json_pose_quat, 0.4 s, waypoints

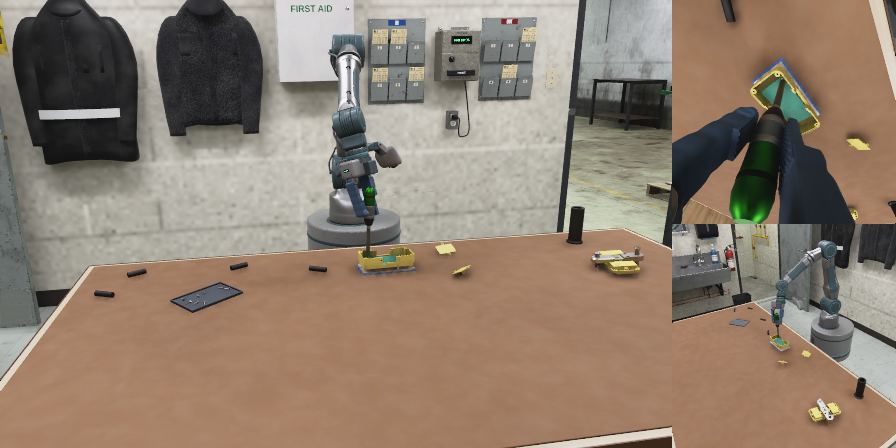R 428 207 158, 10 28 -95, -94 35 1, 29. Base. Camera 1810 648 550, -89 -35 -28, -36 93 -2
{"arm": {"position": [0.428, 0.207, 0.158], "rotation": [0.123, -0.562, 0.813, 0.090], "gripper": 0.029}, "base": [0.000, 0.000, 0.000]}

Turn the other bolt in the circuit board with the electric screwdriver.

{"arm": {"position": [0.428, 0.206, 0.152], "rotation": [0.122, -0.563, 0.813, 0.086], "gripper": 0.000}}
